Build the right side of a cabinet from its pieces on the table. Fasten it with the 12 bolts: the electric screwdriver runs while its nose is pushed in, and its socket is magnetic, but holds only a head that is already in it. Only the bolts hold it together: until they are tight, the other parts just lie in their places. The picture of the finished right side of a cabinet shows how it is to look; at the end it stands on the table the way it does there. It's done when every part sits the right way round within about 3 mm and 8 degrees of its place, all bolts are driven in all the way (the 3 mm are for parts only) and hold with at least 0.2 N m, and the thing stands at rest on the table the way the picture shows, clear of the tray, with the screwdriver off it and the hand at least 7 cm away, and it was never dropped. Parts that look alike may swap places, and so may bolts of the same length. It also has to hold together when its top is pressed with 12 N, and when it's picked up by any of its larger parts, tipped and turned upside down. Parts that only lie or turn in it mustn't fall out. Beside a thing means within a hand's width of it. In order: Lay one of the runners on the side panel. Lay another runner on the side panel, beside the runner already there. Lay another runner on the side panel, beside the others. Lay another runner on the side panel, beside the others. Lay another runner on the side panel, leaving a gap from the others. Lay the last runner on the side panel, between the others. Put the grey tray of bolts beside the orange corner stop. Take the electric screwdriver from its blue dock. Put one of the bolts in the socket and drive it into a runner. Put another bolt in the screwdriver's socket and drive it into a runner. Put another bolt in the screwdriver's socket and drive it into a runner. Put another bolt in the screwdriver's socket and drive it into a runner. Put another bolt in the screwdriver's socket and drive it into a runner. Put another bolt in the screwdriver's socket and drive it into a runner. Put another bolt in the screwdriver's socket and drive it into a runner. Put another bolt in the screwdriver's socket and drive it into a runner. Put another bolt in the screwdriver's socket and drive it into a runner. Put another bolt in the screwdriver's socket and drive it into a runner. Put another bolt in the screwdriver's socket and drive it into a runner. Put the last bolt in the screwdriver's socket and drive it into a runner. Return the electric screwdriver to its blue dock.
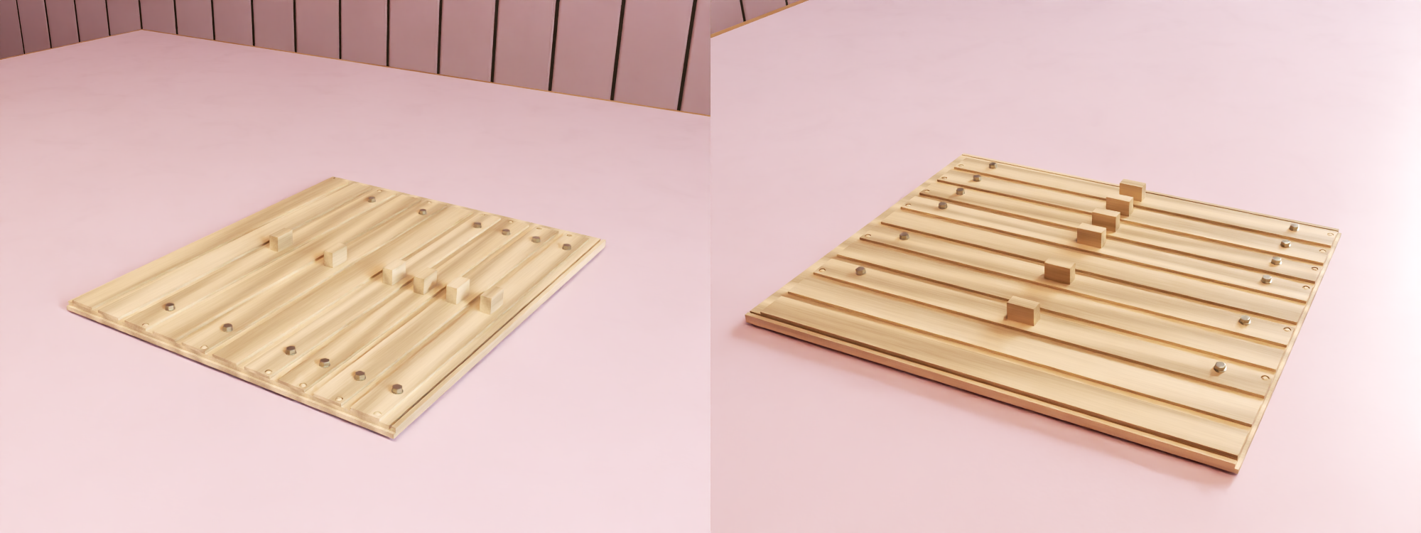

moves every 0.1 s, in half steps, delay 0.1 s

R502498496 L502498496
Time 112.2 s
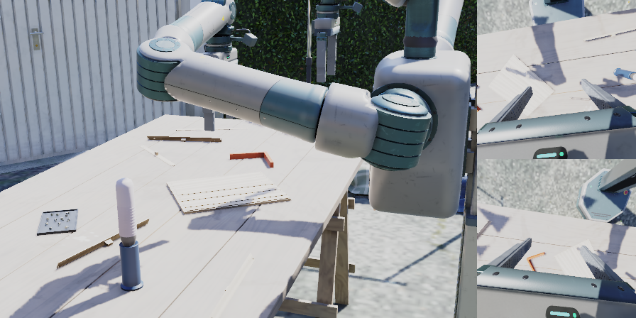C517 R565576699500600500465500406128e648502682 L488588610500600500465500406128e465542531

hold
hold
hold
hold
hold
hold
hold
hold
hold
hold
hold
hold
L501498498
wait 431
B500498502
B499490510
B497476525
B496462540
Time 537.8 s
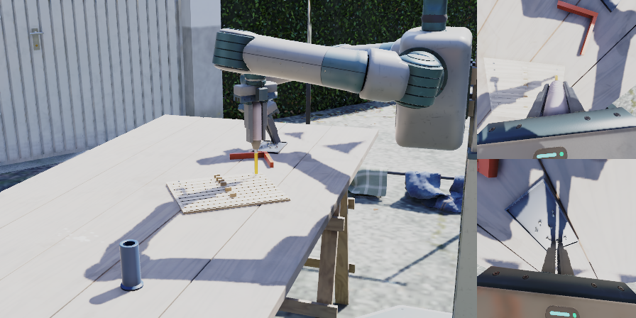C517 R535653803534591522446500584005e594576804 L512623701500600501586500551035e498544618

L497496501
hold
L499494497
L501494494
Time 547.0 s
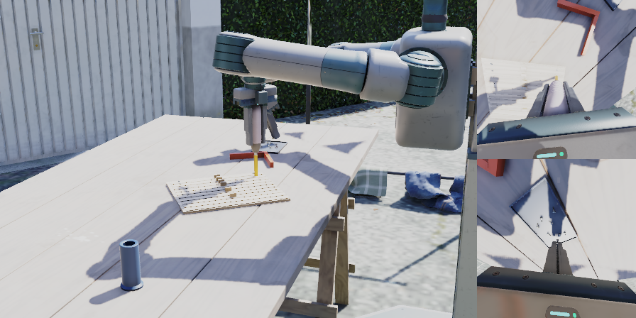C517 R535648803534591522446500584002e595574804 L512626701500600501586499551035e498546618

R506472452466480492500e494488499 L516498508487500518500
R510480427445470490500e492484498 L524500514479500525500
R509488406428460491500 L530504520472500533500
R509490393418454495500 L534508521471500535500
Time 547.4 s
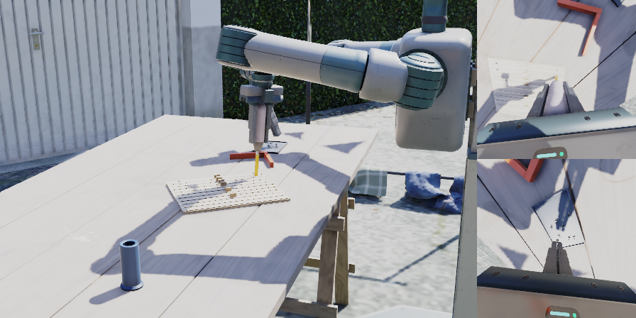C517 R536644795537593507436520575002e595572805 L515626703490599493586512550035e500543625

R509492384411450503500 L534510521471500535500
R511490383409452508500e504540496 L532510520472500533500
R513490384407454516500 L528506516478500527500
R515488385408456524500 L522502509483500521500
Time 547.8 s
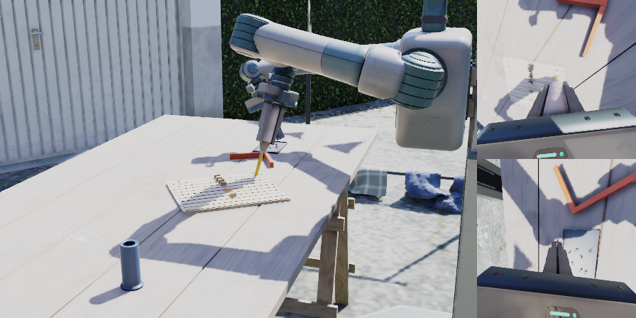C517 R538643776539587471420548535002e595575804 L520627708470592476580538546035e509538647

R516490383409460531500 L521488508
R515486385411464536500 L522470509497500501500
R511486387412470541500 L532450520506500492500
R511486392414474547500 L546438534513500482500
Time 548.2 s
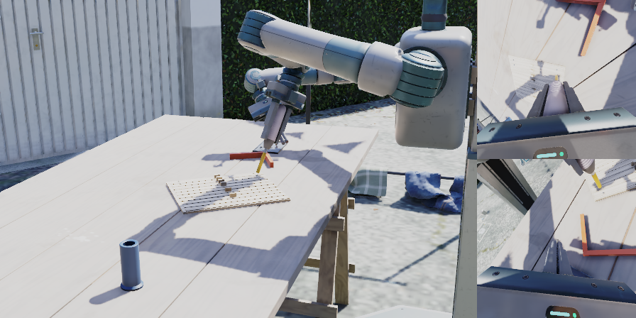C517 R540642757537569438409539490002e599585804 L523625710465589471578545544035e515537656

R511486396424480545500 L559426547522500473500
R515486402438486539500e528564489 L573414556529500465500
R518488411457492528500 L578410559533500461500
R520492423475496514500e520540492 L578412559533500461500
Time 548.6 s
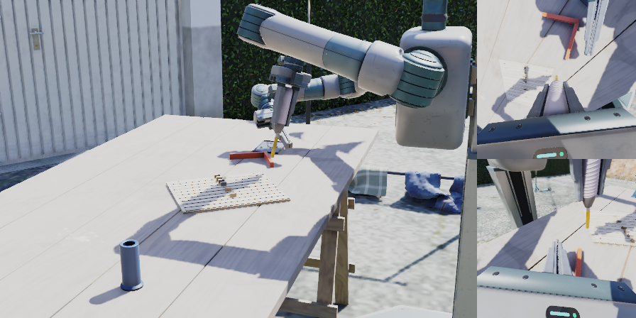C517 R542640740531546417405507468002e605598803 L533613718479596483583527548035e515532654

R519494440 L568428552529500465500
R512496457 L553450542522500473500
R507498472 L532474525513500482500
R504498484 L518494513
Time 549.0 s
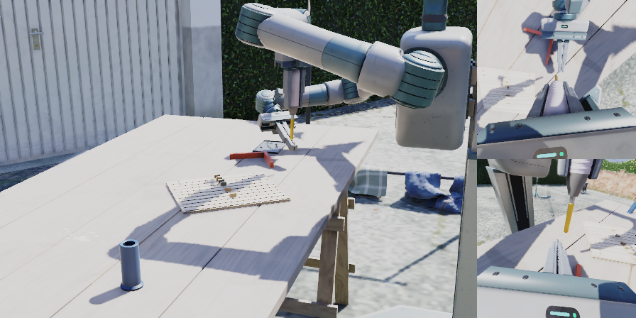C517 R545639730530541414406500467002e608603802 L544602727498600499586503551035e513532650

R503498490 L507502504
L504504500
R502498496499500502500 L503502499
hold
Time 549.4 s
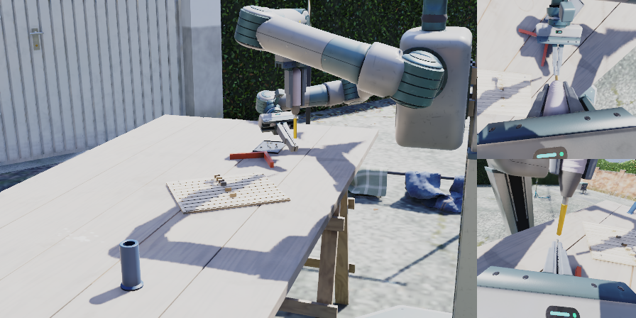C517 R545639729530541414406501467002e608603802 L545603728500600500586500550035e512533650

hold
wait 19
L502498496
R502498501 L502506496
R501500503 L502512496
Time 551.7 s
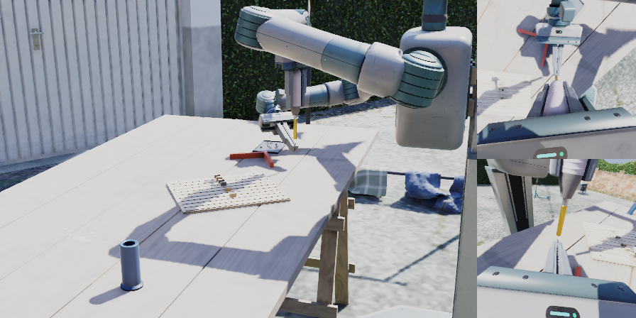C517 R545639729530541414406500467002e608603802 L545603728500600500586500550035e512533650

L502516496
R499498502 L502514496
L502510496
L502506496
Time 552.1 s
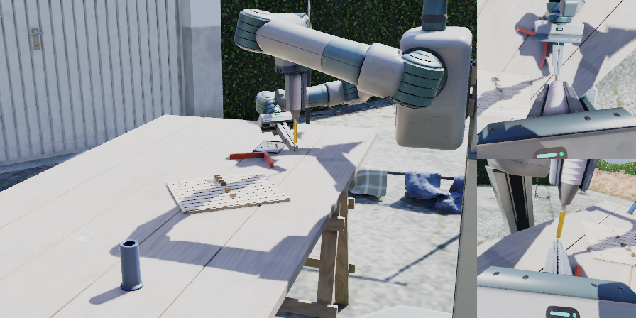C517 R545639730530540414406500467002e608603802 L545607728500600500586500550035e512535650

L500504496
R502498496
hold
R503496495
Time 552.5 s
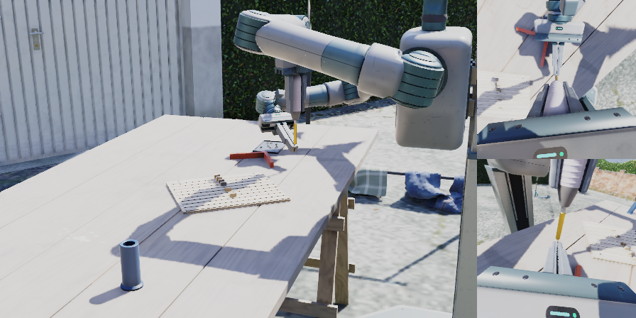C517 R545640730530541414406500467002e608603802 L545607728500600500586499550035e512536650

R501496494
hold
R501494494
R503494495502500501500
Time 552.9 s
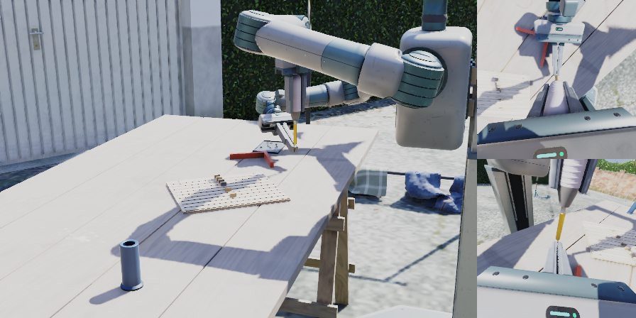C517 R545640729530541414406500467002e608603802 L545608728500600500586500550035e512536650

R501494498510500503500
R501494503515500505500
R500494504521500506500 L501498498
R500494504521500508500
